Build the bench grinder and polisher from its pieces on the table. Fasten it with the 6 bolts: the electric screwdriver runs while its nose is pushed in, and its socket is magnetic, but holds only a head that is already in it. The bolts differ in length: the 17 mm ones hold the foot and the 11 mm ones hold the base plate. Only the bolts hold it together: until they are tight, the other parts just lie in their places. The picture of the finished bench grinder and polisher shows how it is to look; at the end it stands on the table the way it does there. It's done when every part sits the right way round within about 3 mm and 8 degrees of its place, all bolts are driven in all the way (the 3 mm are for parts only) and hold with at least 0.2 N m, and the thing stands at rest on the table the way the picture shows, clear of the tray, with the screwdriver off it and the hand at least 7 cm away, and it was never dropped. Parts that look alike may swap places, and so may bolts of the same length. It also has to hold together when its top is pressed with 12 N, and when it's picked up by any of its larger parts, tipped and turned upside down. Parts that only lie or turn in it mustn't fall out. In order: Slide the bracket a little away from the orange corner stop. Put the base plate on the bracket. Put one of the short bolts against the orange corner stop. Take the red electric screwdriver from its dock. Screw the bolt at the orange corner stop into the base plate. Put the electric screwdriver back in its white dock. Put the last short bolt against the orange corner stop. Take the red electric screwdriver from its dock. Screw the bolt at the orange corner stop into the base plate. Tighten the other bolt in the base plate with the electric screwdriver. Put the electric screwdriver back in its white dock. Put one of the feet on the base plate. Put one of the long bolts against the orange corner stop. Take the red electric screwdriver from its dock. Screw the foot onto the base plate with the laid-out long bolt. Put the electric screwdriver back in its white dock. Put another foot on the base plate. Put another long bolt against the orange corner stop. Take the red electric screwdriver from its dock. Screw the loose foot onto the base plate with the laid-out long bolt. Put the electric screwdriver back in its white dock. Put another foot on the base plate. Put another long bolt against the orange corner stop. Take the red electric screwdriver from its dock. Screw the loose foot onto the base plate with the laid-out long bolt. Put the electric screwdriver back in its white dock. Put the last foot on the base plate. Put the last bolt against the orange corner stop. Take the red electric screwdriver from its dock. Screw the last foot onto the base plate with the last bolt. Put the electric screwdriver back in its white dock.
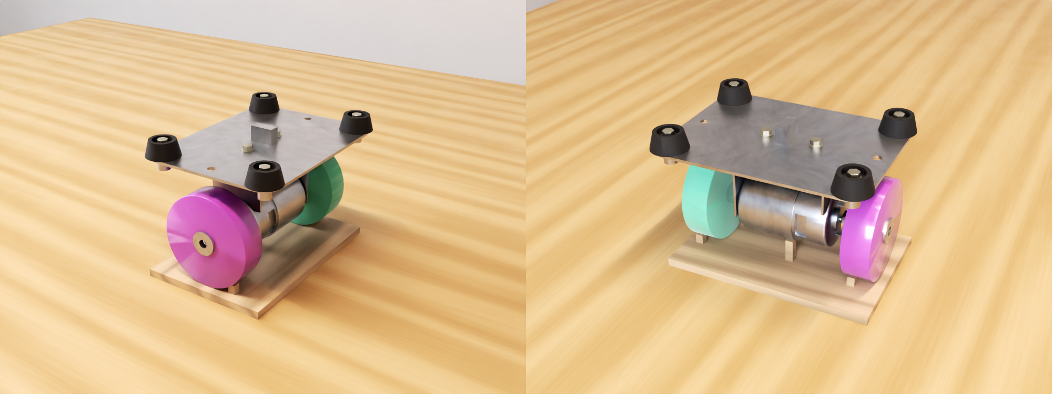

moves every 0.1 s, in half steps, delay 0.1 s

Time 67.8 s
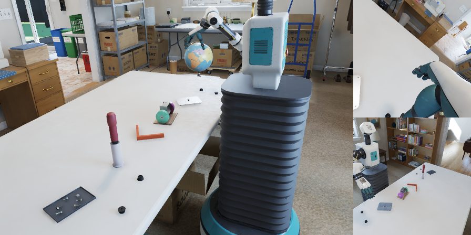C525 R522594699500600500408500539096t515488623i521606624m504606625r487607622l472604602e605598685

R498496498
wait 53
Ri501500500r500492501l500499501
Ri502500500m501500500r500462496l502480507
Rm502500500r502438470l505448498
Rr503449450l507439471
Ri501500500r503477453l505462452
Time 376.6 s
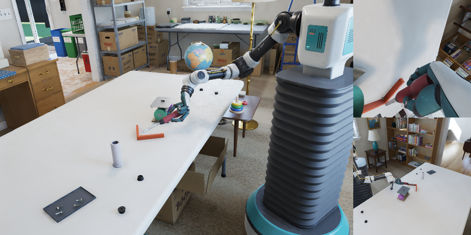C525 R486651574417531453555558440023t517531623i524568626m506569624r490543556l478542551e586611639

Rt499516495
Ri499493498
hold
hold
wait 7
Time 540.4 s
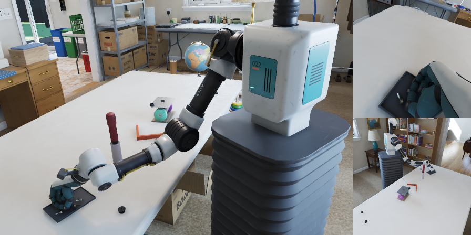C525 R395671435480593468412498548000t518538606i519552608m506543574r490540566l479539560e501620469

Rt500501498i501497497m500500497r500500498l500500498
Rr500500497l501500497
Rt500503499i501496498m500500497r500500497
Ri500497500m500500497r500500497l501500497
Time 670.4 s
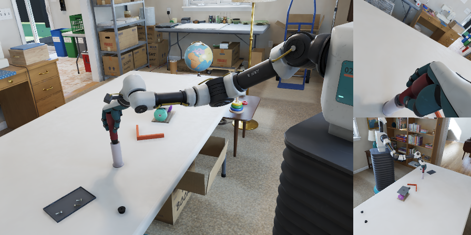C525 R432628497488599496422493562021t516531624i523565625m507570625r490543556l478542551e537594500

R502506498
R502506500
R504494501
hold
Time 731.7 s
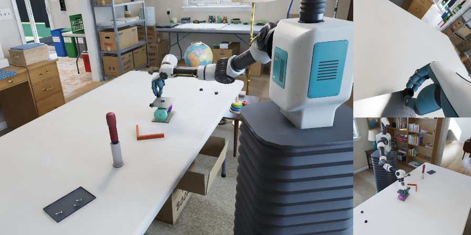C525 R467642629500600501440499580014t515534624i523562625m506563625r490543556l478542551e552593566

hold
R503500496
R503500496
R503500496
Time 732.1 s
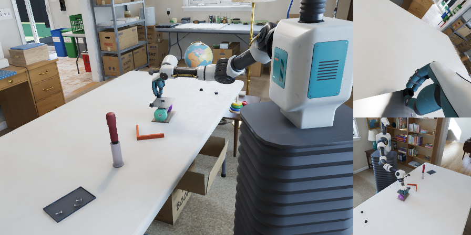C525 R467643629500600501440499580014t515534624i523562625m506563625r490543556l478542551e552594566

R503496496i500498499
hold
R502496498m500495498
hold
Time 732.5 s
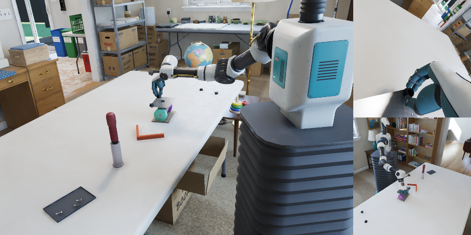C525 R467643629500600501440499580014t515534624i523562625m506563625r490543556l478542551e552594566

hold
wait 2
Rt500505499m500497499
Rt500501500i500499500m500499500
Rt500499500i500501500m500501500
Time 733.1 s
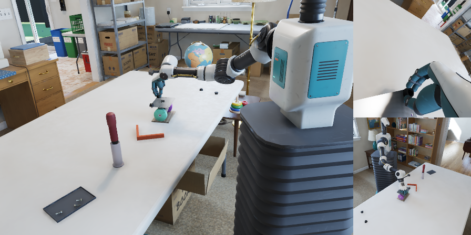C525 R467643629500600501440499580015t515533624i523562625m506563625r490543556l478542551e551593566

Rt500497500i500504500m500504500
hold
Rt500497500i500502500m500502500
Rt500494500i500503501m500503500r500498505l500498504
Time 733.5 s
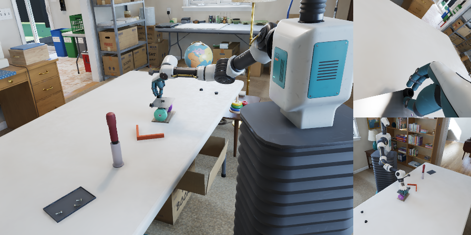C525 R467643629500600501440499580022t515530624i523566625m506567625r490543556l478542551e551594566

Ri500503501m500503500r500497506l501497505
Ri500503500r500498507l501498506
Rt500498500i500502500r500500505l500499504
Rr500500504l500500503
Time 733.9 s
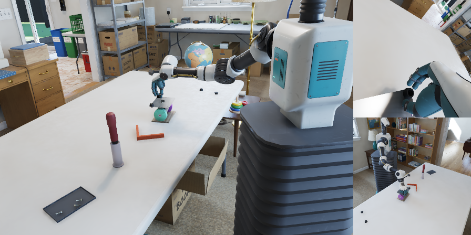C525 R467643629500600501440499580030t515525624i523569625m506570625r490540564l479539558e551594566

hold
Rl500500501
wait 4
R502492498
R504486499
R503476496
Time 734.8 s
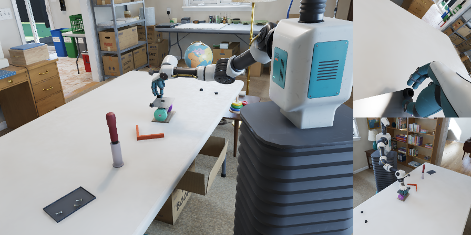C525 R467643629500600501440499580031t515524624i523569625m506570625r490540566l479539559e552593566

R503466496
R503458496
R505456497
R505464497
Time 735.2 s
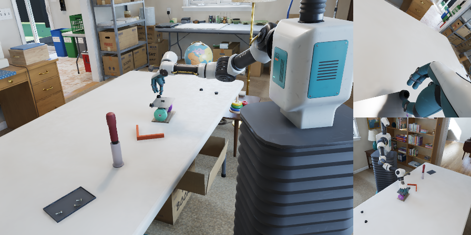C525 R467636629500600501440499580031t515524624i523569625m506570625r490540566l479539559e554591569

R502472498
R502484498
hold
R503494496
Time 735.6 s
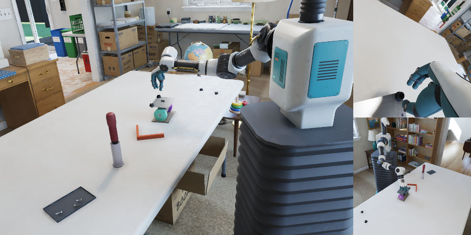C525 R467632629500600501440499580031t515524624i523569625m506570625r490540566l479539559e554589570

hold
hold
R502496498
hold
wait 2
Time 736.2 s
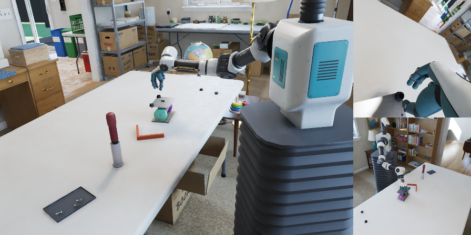C525 R467632629500600501440499580031t515524624i523570625m506570625r490540566l479539559e554589570

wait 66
Rt500498501i500503501m500499499
Rt500490502i499512502m499489492
Rt500478502i497522502m499476475
Rt500473499i495529498m500478462
Rt500475496i494523496m501489464
Ri495512497m501497477
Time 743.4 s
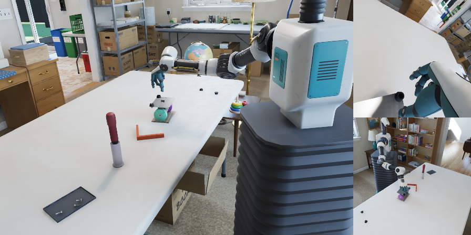C525 R467632629500600501440499580057t515499626i519598626m505544591r490540566l479539559e554589570

hold
Rm500500496
Rt500499500i499501500m500500498
hold
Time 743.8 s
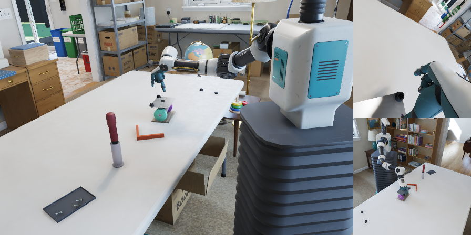C525 R467632629500600501440499580072t515488623i515606624m506544575r490540566l479539559e554589570

hold
hold
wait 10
Rt500512501i500493501
R502490498t500517500i500488501
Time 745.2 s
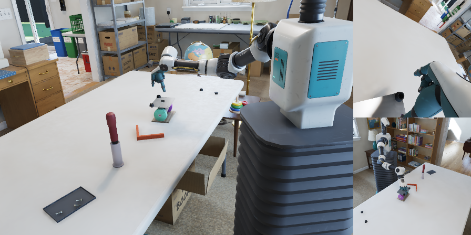C525 R467632629500600501440499580067t515491624i515601625m506543574r490540566l479539559e554589570

R502482498t500515497i500489500
R502470498t500511492i500494498
R503464496t501512484i500491488
R503460496t501511486i501488482
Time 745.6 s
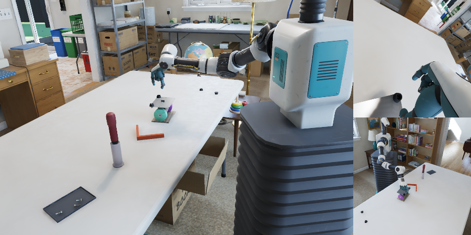C525 R467627629500600501440499580039t516511615i515586622m506543574r490540566l479539559e555587571

R503460496t501511491i501490485
R504466499t500510497i501491493
R503474496t501512499i501490499
R503484496i502488500
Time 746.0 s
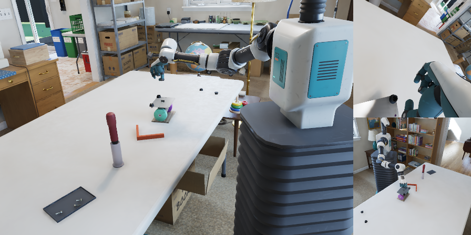C525 R467621629500600501440499580017t517525606i517571608m506543574r490540566l479539559e555585573

Rt501505500i502489500
Ri500495500
Ri500499500
Rt499497499i500497498m500500499r500500499
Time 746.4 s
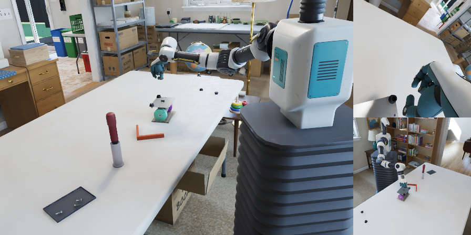C525 R467621629500600501440499580008t518530606i518563608m506543574r490540566l479539559e555584573

Rt500502498i501492497m500500497r500500497l500500498
Rt500505498i501491497m500500497l501500497 B503504502
Ri501494498m500500497r500500497 B509511506
Rt501505499m500500497r500500497l501501497 B515520510
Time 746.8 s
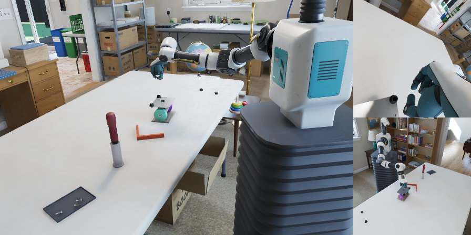C525 R466621626500600500440499580000t518534604i519554605m506543571r490540563l479539557e553584571

Rt500500501i499507503m500500502r500500502l499500503 B521528514
Rt500498502m500500502r500500502l499500503 B526535517
Rm500500502r500500502 B530541520
Rm500500502r500500503l500500501 B534547523
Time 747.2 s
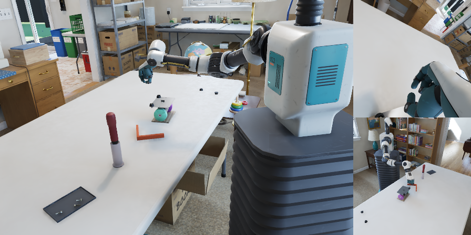C525 R448621603500600501435499576003t518534606i518561608m506543572r490540564l478539559e539584553

B537550525
Rm500500502 B539553527
B540555528
B540555527
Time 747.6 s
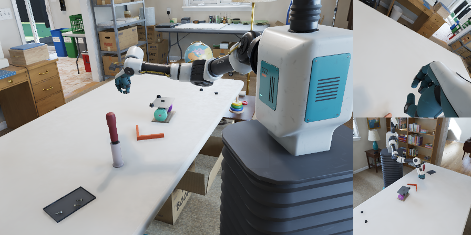C525 R423621566500600501430499571004t518533606i518561608m506543574r490540566l479539559e518584524

B540555527
B537551525
B534547524
B531543522
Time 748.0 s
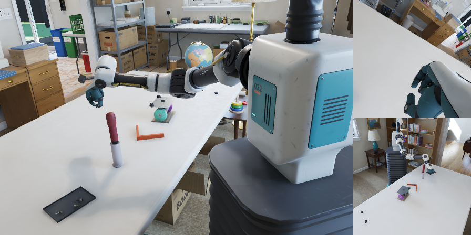C525 R402621528500600501424499565004t518533606i518561608m506543574r490540566l479539559e500584493

B527536518
B523530515
B516522511
B510514507
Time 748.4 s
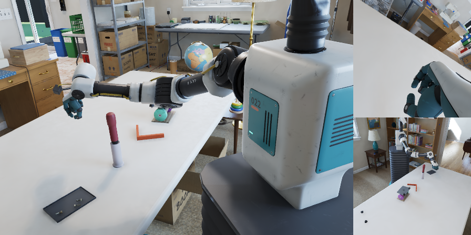C525 R391621504500600501421499562004t518533606i518561608m506543574r490540566l479539559e491584474

B505506503
hold
hold
hold
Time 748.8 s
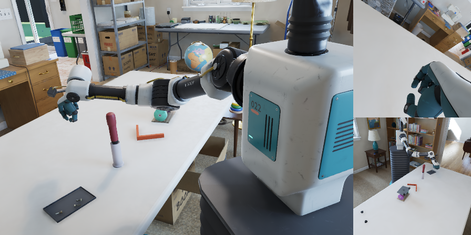C525 R390621503500600501421499561004t518533606i518561608m506543574r490540566l479539559e489584472

hold
hold
hold
hold
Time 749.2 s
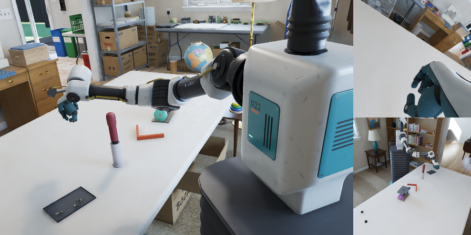C525 R390621502500600501421499561004t518533606i518561608m506543574r490540566l479539559e489584471

hold
hold
hold
hold
R503500495
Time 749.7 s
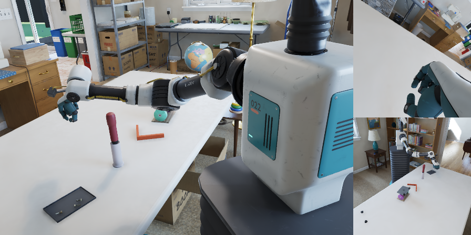C525 R390621502500600501421499561004t518533606i518561608m506543574r490540566l479539559e489584471

R504508489500502500500
R504520478500504498500
R505534466499508496500
R504548450499510496500
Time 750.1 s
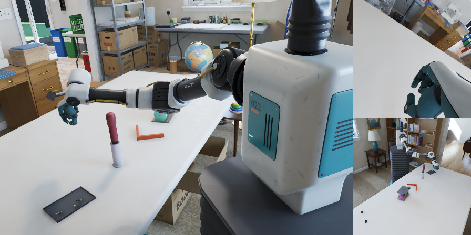C525 R391626498501600500423501564004t518533606i518561608m506543574r490540566l479539559e489588469

R503558435499512496500
R505564424499514496500
R508562420501516496500
R511556416500516498500
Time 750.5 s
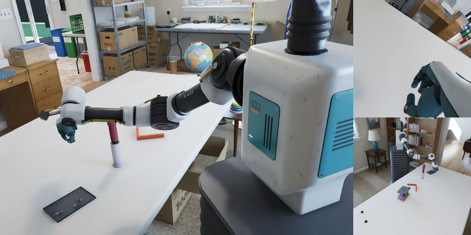C525 R391639484504600500430503571004t518533606i518561608m506543574r490540566l479539559e488599458

R512554413500514498500
R512550411502514498500
R513544407502516500500
R516540403502516502500
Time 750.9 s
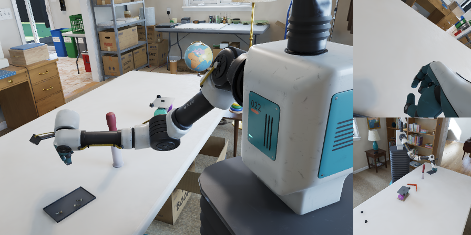C525 R393650465505600500438503579004t518533606i518561608m506543574r490540566l479539559e488609443

R518534404502514502500
R518526400502514502500
R519518398501516504500
R519512406503514505500
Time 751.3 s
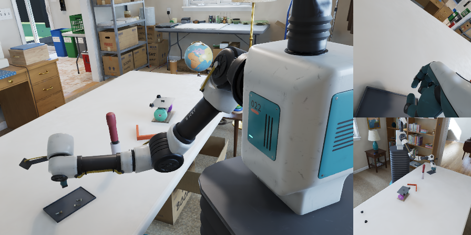C525 R397657444502600501447501585004t518533606i518561608m506543574r490540566l479539559e490616428

R519508418503512505500
R517504438501510504500
R512500460500508502500
R509498477
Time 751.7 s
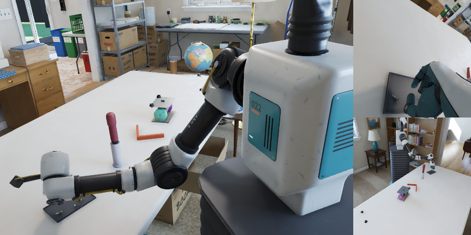C525 R399658430499600502454498589004t518533606i518561608m506543574r490540566l479539559e491619417

R504498489
hold
hold
R502496500502500502500
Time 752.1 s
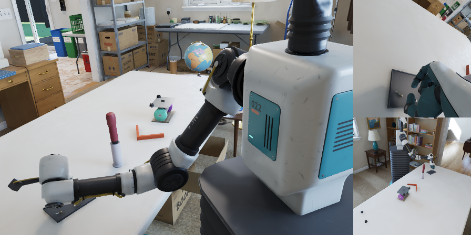C525 R400659429500600502455498589004t518533606i518561608m506543574r490540566l479539559e492619416

hold
R502496498500500500500
hold
hold
